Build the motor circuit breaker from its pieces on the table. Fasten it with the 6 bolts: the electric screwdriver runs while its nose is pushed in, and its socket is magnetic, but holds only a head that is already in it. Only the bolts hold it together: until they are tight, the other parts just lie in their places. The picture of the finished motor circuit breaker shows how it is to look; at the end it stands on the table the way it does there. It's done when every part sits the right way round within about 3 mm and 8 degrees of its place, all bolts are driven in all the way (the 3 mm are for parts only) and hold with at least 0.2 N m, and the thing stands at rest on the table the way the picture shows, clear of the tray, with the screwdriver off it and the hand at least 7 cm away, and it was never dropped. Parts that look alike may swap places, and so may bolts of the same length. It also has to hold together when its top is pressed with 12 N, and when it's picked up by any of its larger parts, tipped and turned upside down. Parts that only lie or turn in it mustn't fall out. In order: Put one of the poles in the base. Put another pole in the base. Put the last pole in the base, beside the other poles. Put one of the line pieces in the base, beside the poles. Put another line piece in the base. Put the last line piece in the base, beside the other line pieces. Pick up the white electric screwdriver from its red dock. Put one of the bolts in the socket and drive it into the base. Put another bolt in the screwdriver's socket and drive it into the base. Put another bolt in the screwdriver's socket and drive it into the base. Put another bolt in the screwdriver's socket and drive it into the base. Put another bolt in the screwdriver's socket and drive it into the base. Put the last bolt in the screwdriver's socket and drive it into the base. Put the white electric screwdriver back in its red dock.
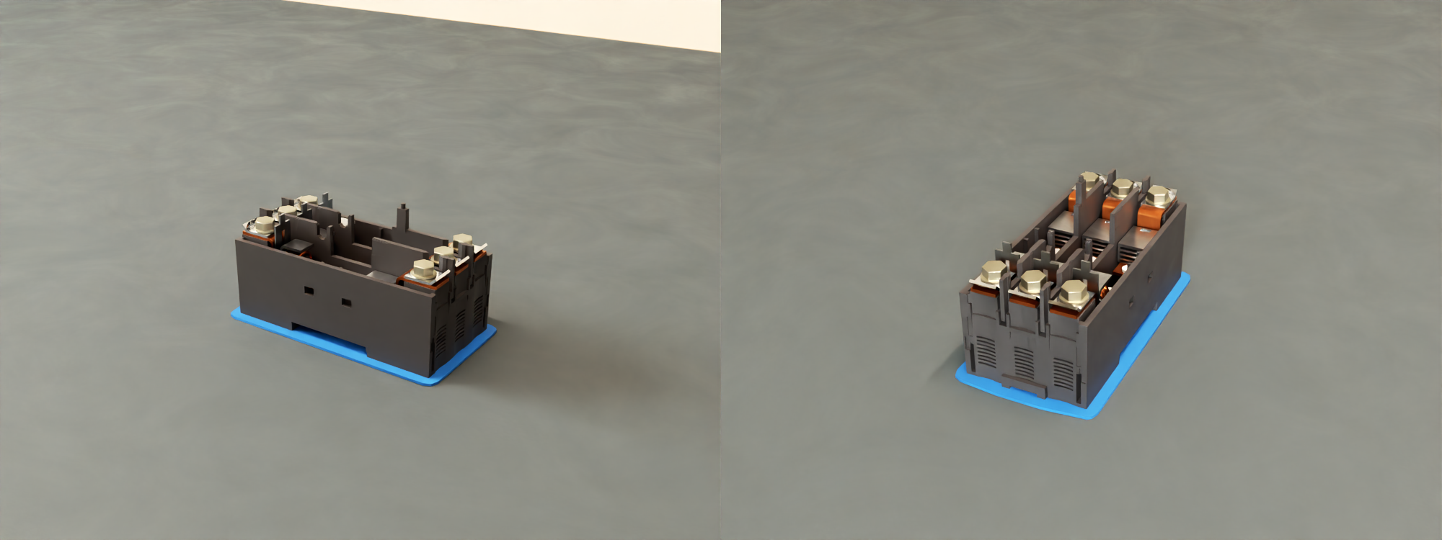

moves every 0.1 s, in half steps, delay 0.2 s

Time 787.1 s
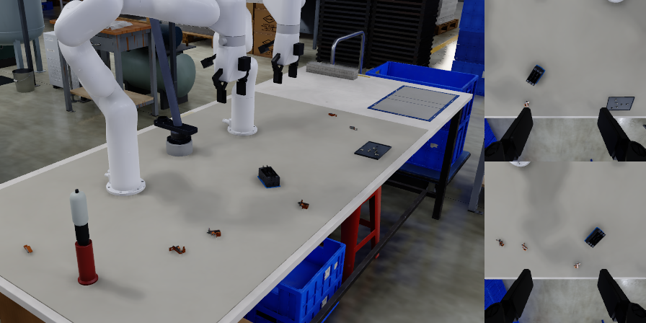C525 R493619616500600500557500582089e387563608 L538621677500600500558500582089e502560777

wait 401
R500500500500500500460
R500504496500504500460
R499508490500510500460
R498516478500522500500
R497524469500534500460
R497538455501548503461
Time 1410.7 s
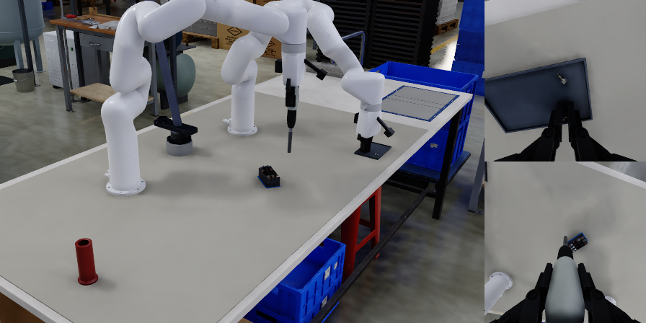C525 R542630648503600500468501405036e436564623 L621695705500600500427500431008e542573738

L500498500
L500494500
L500484500
L500474500
L500468500
L500464500
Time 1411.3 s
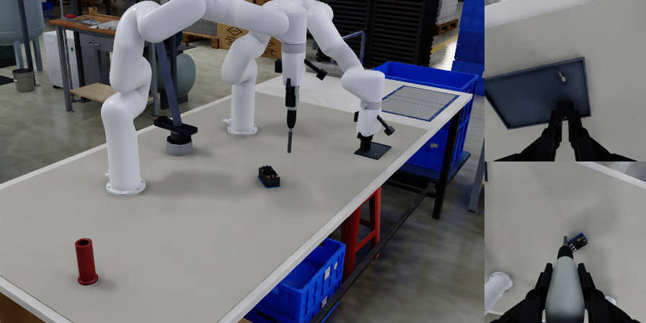C525 R542630648503600500468501405036e436564623 L621693705500600500427500431008e541572738

L500470500
L500478500
L500490500
hold
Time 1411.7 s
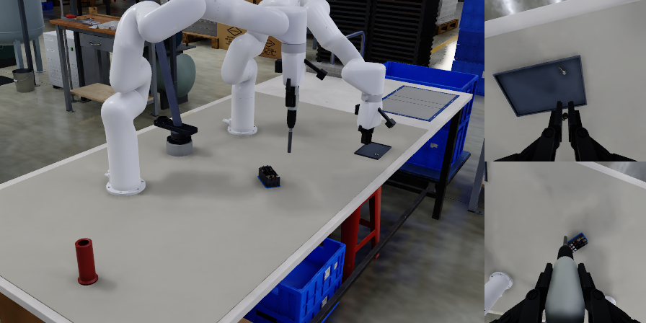C525 R542630648503600500468501405036e436564623 L621686705500600500427500431008e538570740

hold
hold
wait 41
L497500501500502500500
L492502498500506500500
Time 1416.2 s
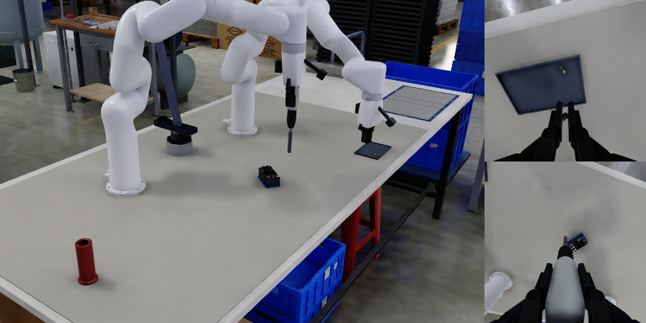C525 R542630648503600500468501405036e436564623 L621685705500600500427500431008e538569740

L484504496500512500500
L472508494500522500500
L460512494500528500500
L450516491500534500500
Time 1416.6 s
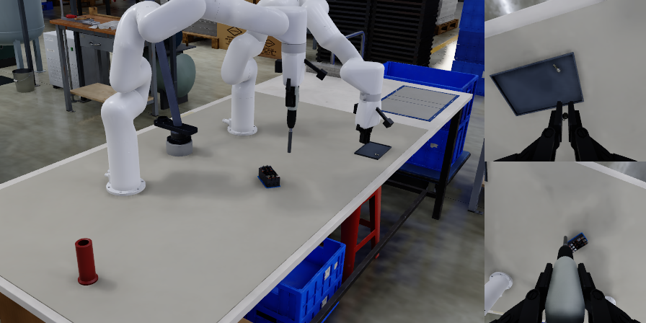C525 R542630648503600500468501405036e436564623 L618686705500600500423500437008e537569741

L448516490500536500500
L453516490500534500500
L461512492500528500500
L472510494500520500500
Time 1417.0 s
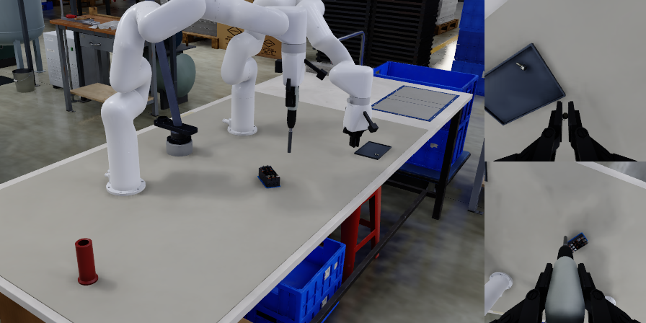C525 R542630648503600500468501405036e436564623 L608689703500600500409500458008e533567742

L482506495500514500500
hold
hold
hold
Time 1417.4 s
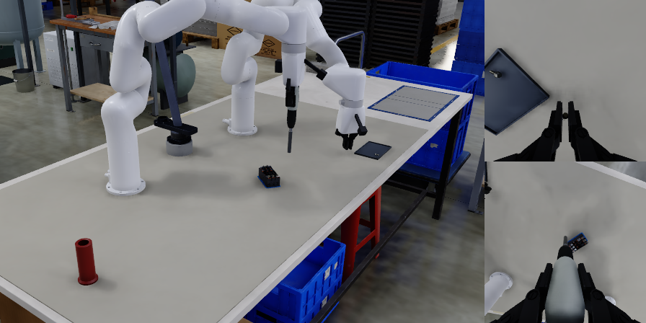C525 R542630648503600500468501405036e436564623 L602691702500600500404500471008e531566743

L500500500
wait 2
L500502500
L502504501
L502508501
L500510500
L500510500
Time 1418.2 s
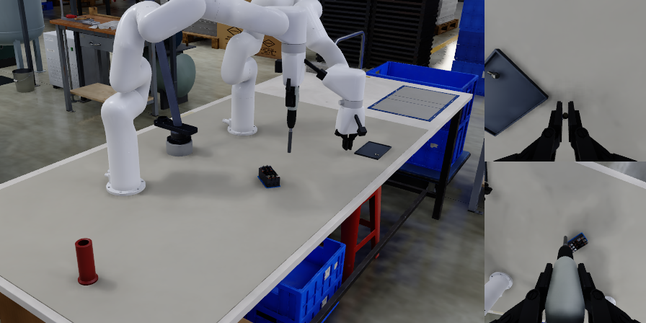C525 R542630648503600500468501405036e436564623 L602691702500600500404500471008e531566742

L498510499
L500510500
L500510500
L500508500
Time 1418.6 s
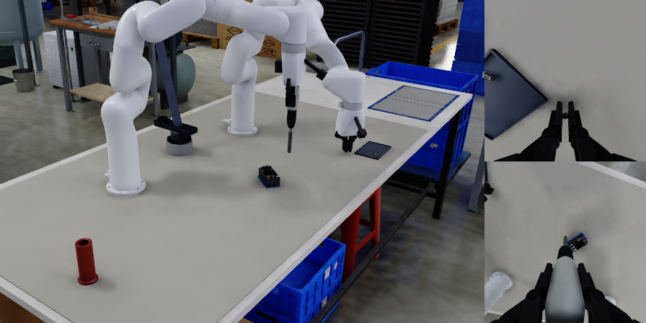C525 R542630648503600500468501405036e436564623 L603693702500600500404500471008e532566742

L500504500
L500504500
L500506500
L500506500
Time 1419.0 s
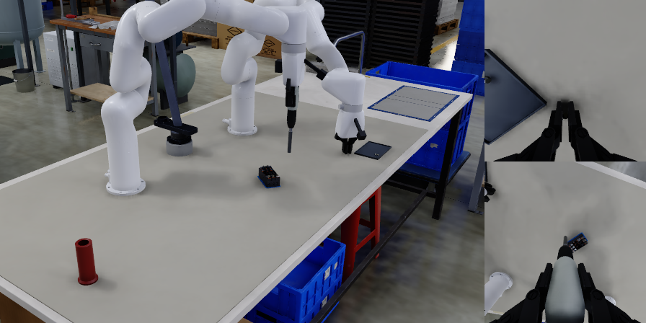C525 R542630648503600500468501405036e436564623 L603695702500600500404500471008e533567741

L500504500
L500500500
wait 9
L500500500500500500514
L500500500500500500508
hold
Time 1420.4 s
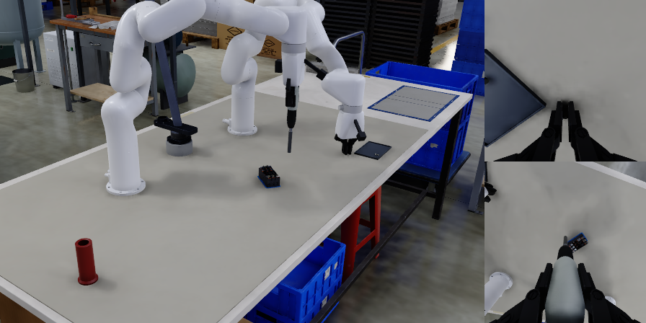C525 R542630648503600500468501405036e436564623 L603696702500600500404500471008e534567741

hold
hold
L500498500
L500496500
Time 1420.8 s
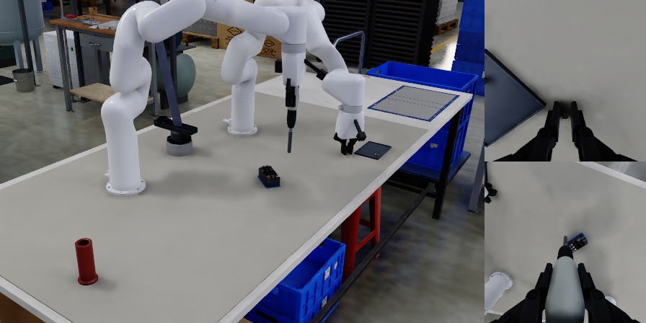C525 R542630648503600500468501405036e436564623 L602696702500600500404500471016e534567741

L498490504500502500500
L498484508500506500500
L498476512500510500500
L497472519500514500500
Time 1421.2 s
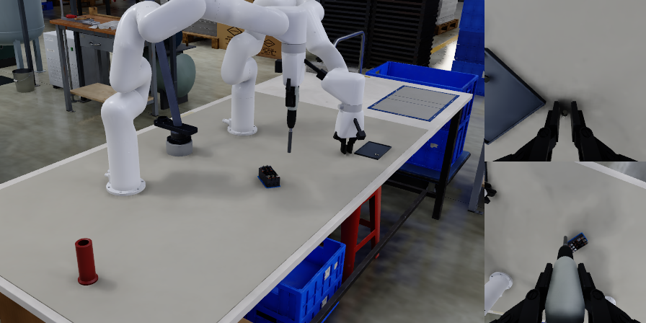C525 R542630648503600500468501405036e436564623 L602695702500600500404500472016e533567741

L496474520500518500500
L496476520500518500500
L497480519500516500500
L498486517499514502500
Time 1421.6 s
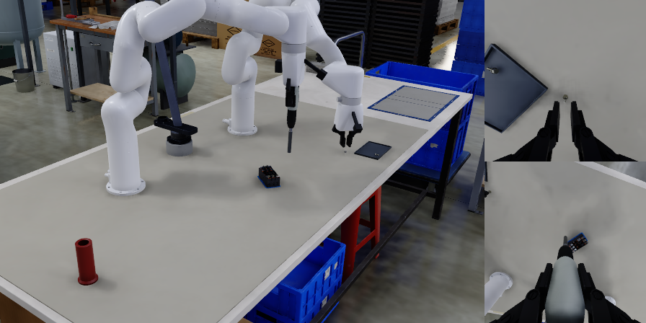C525 R542630648503600500468501405036e436564623 L601689706500600500401500483016e529564745

L496494512499510502500
hold
hold
hold
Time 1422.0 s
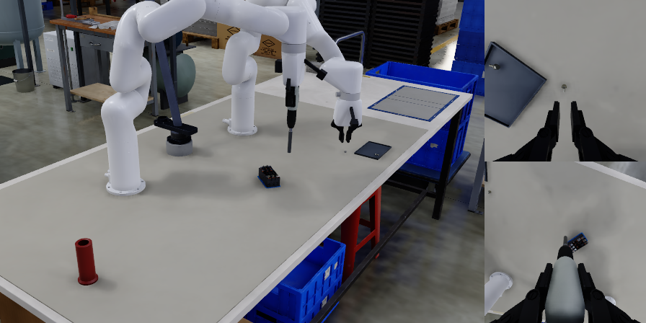C525 R542630648503600500468501405036e436564623 L601686709500600499400500492016e526563747

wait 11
L500502500500500500497
L500510500
L502518501502500501507
L502528501502498501500
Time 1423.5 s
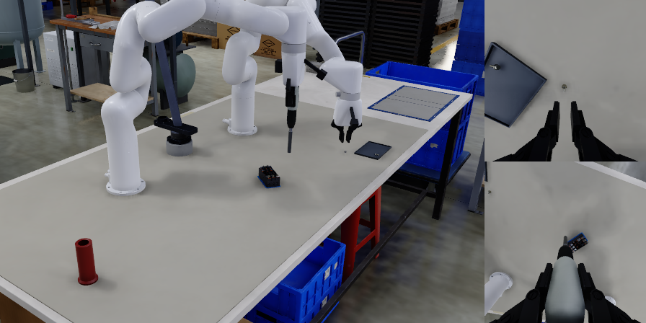C525 R542630648503600500468501405036e436564623 L601687709500600499400500492016e526563747

L503532499
L499534502
L502526501
L500518500
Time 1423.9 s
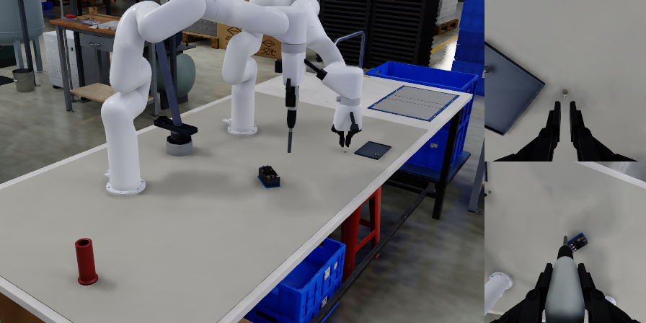C525 R542630648503600500468501405036e436564623 L601692709499600500400499491013e530565745

L500510500
L501504498
L498504499
hold
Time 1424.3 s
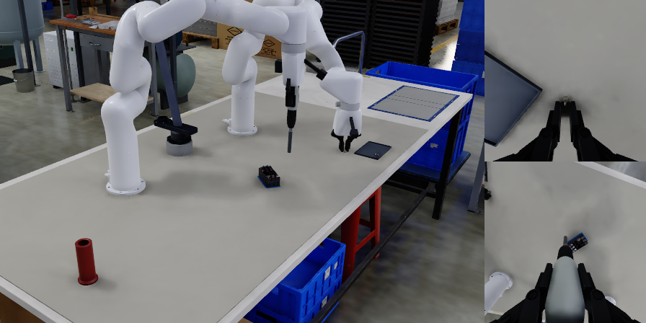C525 R542630648503600500468501405036e436564623 L601696709499600500400499491013e533566744

L498504499500500500487
hold
hold
hold
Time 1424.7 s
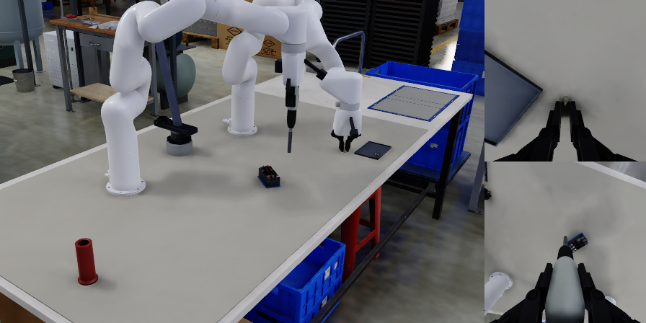C525 R542630648503600500468501405036e436564623 L602696709500600500400500491013e533566744

hold
hold
hold
hold
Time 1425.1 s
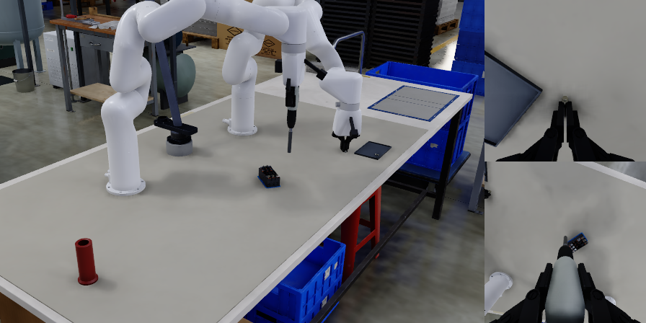C525 R542630648503600500468501405036e436564623 L601696709500600500400500491003e533566744

L498502499
L498500499
L498492499
L497480501
L502468501
